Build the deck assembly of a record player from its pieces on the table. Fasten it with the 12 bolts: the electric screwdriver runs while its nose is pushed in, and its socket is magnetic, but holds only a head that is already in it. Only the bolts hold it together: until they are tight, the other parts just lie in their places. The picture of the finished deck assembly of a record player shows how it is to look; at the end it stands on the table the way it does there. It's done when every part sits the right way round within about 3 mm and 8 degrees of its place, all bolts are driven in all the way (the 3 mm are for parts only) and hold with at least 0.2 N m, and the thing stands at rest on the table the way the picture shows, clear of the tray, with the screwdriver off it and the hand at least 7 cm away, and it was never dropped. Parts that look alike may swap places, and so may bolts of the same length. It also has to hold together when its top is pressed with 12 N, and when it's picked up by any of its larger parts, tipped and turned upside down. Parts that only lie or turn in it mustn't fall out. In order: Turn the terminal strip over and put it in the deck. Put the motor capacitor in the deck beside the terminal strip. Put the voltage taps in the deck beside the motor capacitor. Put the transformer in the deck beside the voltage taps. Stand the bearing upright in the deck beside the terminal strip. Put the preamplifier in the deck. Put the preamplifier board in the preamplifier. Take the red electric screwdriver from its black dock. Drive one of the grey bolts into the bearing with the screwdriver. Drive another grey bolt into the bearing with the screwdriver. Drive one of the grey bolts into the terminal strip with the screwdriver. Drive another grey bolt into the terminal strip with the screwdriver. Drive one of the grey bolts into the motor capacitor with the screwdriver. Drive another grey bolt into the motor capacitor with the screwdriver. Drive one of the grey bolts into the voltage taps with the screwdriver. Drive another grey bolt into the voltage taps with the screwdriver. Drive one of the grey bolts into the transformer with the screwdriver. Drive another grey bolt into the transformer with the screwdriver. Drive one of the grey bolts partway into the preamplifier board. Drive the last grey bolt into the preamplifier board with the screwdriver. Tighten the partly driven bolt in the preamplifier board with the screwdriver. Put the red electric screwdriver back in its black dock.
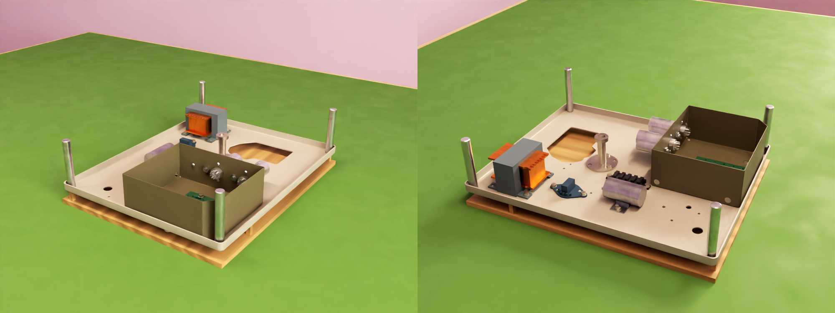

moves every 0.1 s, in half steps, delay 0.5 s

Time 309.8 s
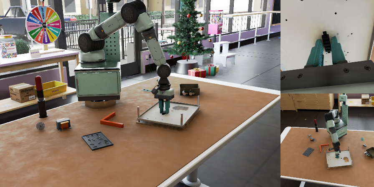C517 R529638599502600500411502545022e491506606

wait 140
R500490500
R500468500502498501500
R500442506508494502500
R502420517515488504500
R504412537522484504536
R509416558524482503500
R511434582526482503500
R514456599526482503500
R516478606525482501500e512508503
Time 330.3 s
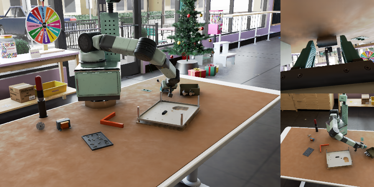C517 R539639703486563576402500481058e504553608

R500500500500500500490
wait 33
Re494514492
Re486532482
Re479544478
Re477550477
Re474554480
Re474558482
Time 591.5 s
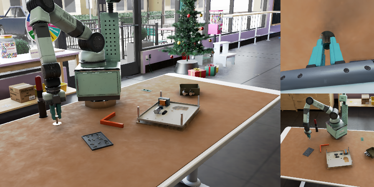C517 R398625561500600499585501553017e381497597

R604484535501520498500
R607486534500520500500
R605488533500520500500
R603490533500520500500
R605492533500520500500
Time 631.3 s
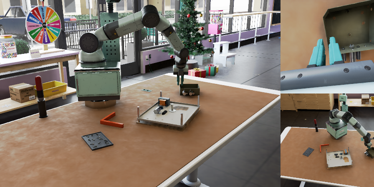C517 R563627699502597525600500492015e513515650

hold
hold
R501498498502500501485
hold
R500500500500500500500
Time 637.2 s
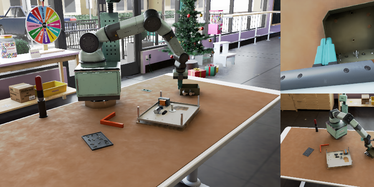C517 R563634701502597526600500492000e515520652

R500472423493462494500
R503474420491462493500
R504474418491462493500e483490448
R506476417493462494500
R506478412493462496500
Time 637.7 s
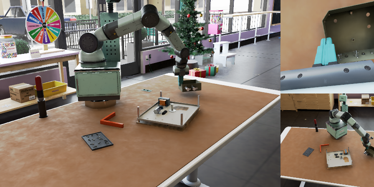C517 R562625691500598521598496517000e512514646

R503480416493462496500
R502480409493462496500
R502480411495462496500
R503482416495462496500
R501482415495462496500
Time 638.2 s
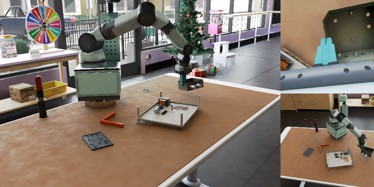C517 R563619670499599515586494550000e507510632

R499482415495462496500
R498480416494462498500e477504456
R500480419494462498500
R498482418494462498500
R499482421494462498500
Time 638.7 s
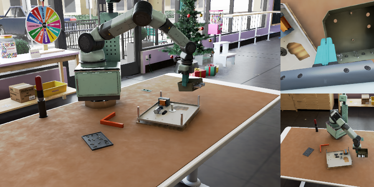C517 R563614647497600509564496577000e502509621

R497484422496462501500
R496486424496460501500
R493488429496462501500
R493488429496462501500
R493488429498462501500
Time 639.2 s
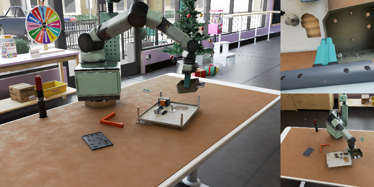C517 R562610625495600502533500594000e496510610

R490488433497462503500
R487490436497462503500
R486492438497462503500e480508474
R486494438497462503500
R484494444497462503500
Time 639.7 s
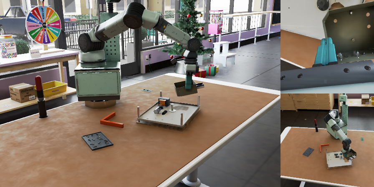C517 R560607606494600495498504600000e492511604

R483496450496462505500
R480498451496462505500
R479500455498462506500
R479502457498462508500
R480506459498462508500
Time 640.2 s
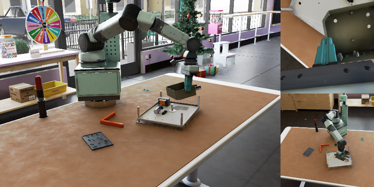C517 R557605590492599490464507593000e487513598

R481510464498464508500
R480514467498464508500e486514482
R484522475499462510500
R492528483499466510500
R501536490500474508500
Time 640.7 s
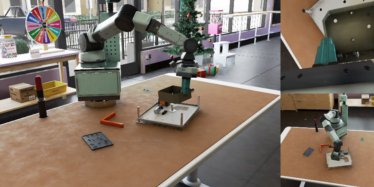C517 R551605577491598483434507575000e483514593

R508544494499482504500
R510552494
R510554494
R508550494502500501500
R505540495
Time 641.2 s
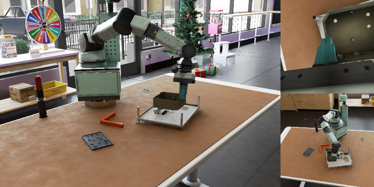C517 R548611571489597478413502549000e481517590

R503522497
hold
hold
hold
R499498502501500502500
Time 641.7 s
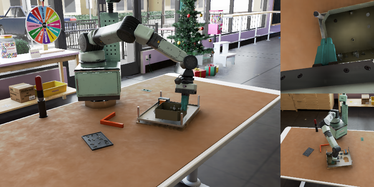C517 R550625569490597477410501544000e485527590

hold
hold
R500498500
hold
hold
hold
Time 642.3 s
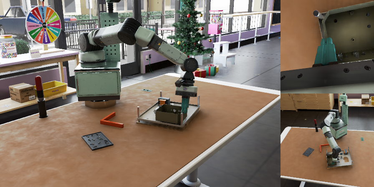C517 R550626569489597477410500544000e486529590

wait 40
R501498498
R499498496501500502500
R499500496503500503500
hold
R500500500
R500502500
R500506500
R500508500
R500508500
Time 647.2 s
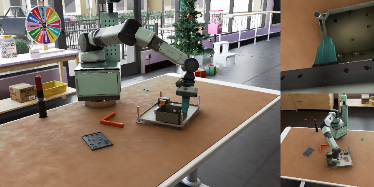C517 R550627568488597478410499544000e487530590

R500506500
R500504500
R500504500
hold
hold
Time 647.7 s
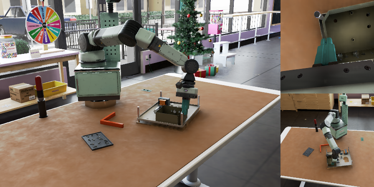C517 R550628568488597478410499544000e487531590

hold
hold
hold
hold
hold
hold
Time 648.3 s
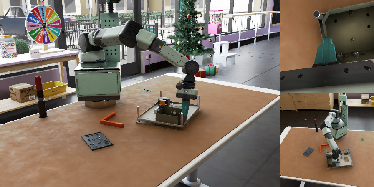C517 R550629568488597478410499545000e488532590

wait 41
R500502500501500498514
R500502500501500498509
hold
hold
hold
hold
hold
hold
hold
hold
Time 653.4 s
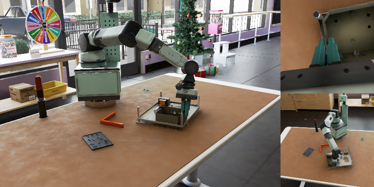C517 R550630568488597478410499545008e487532590

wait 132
R501488504
R504468509
R505452514500504500500e493470502
R502446521499508498500
R496450543499518496500
R488458573500528492500
R478472594503536490500e488444513
R474482601503536490540
R470488608502534492540
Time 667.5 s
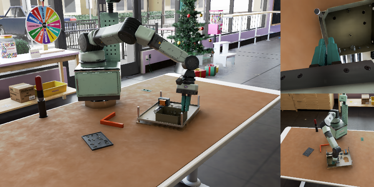C517 R551623570488597478411500546008e487528590

R470494610500534492540e503456528
R469498605502534494529
R469500605502532494500
R468500607502530492500
R466502607502530492500
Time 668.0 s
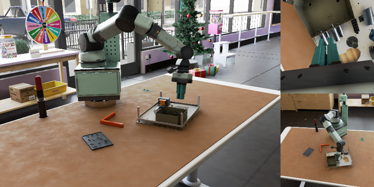C517 R547614591491598481427506568016e484514594

R467506603504532495500e517480538
R467508603504532495500
R467510605504532495500
R467510605502530494500
R466510607502530494500e528490556
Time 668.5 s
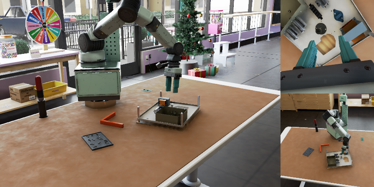C517 R539614619493599484450510586052e486503603

R466510607504530495500
R467512605504532495500
R466514607504532495500
R467516605503532497500
R464518606503532497500
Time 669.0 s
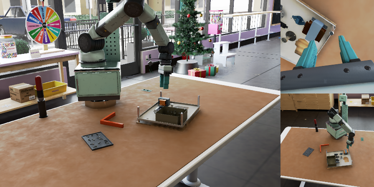C517 R530616646494599488476510596052e492498615

R466520609504532495500e528508580
R467520605504532495500
R467524605503532497500
R469526604503534497500
R469530604505534495500
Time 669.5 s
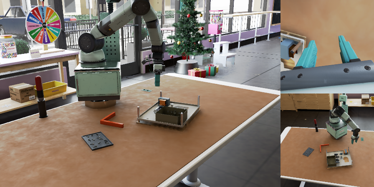C517 R522620674496600492504508600052e499496633

R471534598505534495500
R472540594505536497500e509534588
R475548582505536497500
R482548557503530497500
R492540529503518497500
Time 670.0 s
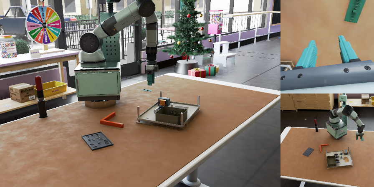C517 R514626701498600495533505594052e505499656

R497526510502510499500
R499512502
R500502500
hold
hold
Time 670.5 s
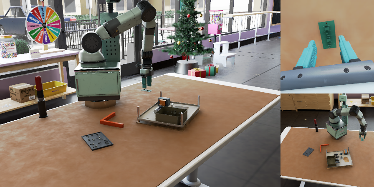C517 R508637721500600499558501581052e507508679

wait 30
R500502500
R500508500
R498516499
R498516499
R500512500
R502506501
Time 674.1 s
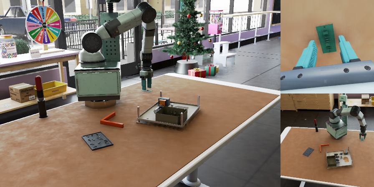C517 R507639722500600500560500580052e507510681

hold
hold
R500500500500500500497
hold
hold
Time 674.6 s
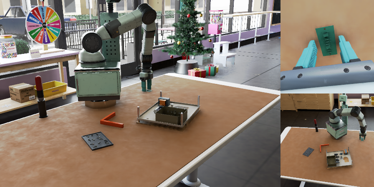C517 R507642722500600500560500580052e508512683

R500500500500500500497
hold
R500500500500500500497
hold
R500500500500500500497
hold
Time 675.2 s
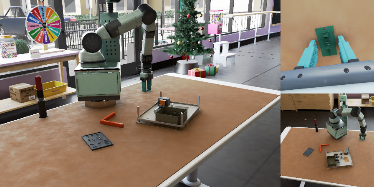C517 R507643722500600500560500580046e508512683

R500500500500500500497
hold
R500500500500500500497
hold
R500500500500500500497
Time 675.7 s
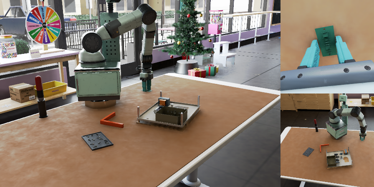C517 R507643722500600500560500580040e508512683

hold
R500500500500500500497
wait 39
R501484498500496500500
R502466492500492500500
R508448471500482500500
R515442446499472502500
R523444423499466502500e496456403
R527450412500466500500
R528456406500466500500
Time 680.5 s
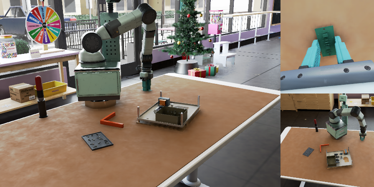C517 R507641721500600500559500581036e508511683

R529460404500468500500
R529466402499470502500
R530468400499470502500e475484396
R529470402500470500500
R530472398500470500500
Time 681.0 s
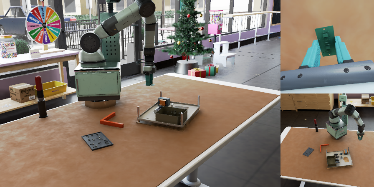C517 R512627705500600500536500593036e506500664

R530474400500470500500
R530476400500470500500
R528476400500470500500e459502414
R527478395499470502500
R527480395500470500500
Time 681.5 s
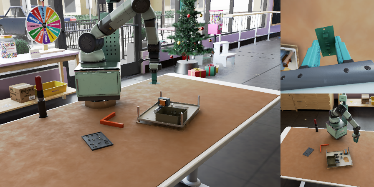C517 R520618679500600500510500600036e499494638

R527484393500470500500
R526486399500470500500
R526486397500470500500e461522437
R525488395500470500500
R523492394500470500500
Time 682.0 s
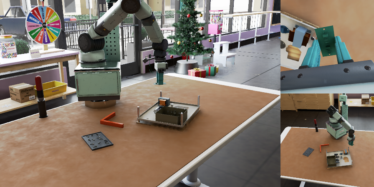C517 R527612652499600500483500599036e488493616

R525496395498470499500
R524500397498470499500e473536455
R523502396500470500500
R519504393500470500500
R517510395500468500500
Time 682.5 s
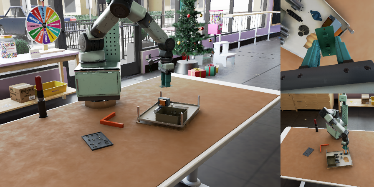C517 R533608625499600501458499591036e477498599

R513520394500468500500
R507532400501466498500e487558465
R503542407499466498500
R493560421498466499500
R484574444498466499500
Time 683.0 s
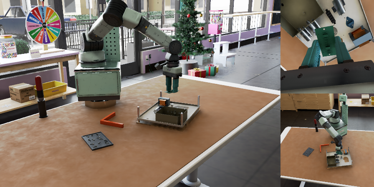C517 R539608598499600500435499576036e470507588

R477578464500474500500
R477566485500486500500e488542484
R478556496
R484546500
R490526499
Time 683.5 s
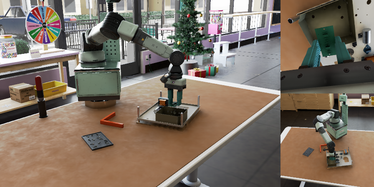C517 R539620574499600500415499553036e467521579

hold
hold
R500500500
hold
hold
